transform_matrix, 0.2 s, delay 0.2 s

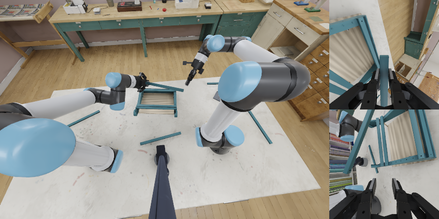R 450 -232 247, -50 50 -71, 72 -21 -66, 36. L 482 57 237, 51 -51 -69, 68 -25 69, 18. Camera -94 -7 847, 49 -6 -87, -11 -99 0
right matrix: 0.479 0.719 -0.503 0.450 0.841 -0.213 0.497 -0.232 0.250 -0.661 -0.707 0.247; gripper: 0.036
left matrix: 0.523 0.683 0.509 0.482 0.822 -0.246 -0.514 0.057 -0.226 0.688 -0.690 0.237; gripper: 0.018

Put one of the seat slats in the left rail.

right matrix: 0.185 0.971 -0.151 0.398 0.976 -0.164 0.143 -0.280 0.114 -0.173 -0.978 0.212
left matrix: 0.296 0.932 0.208 0.445 0.942 -0.249 -0.227 0.088 -0.160 0.263 -0.952 0.199; gripper: 0.000
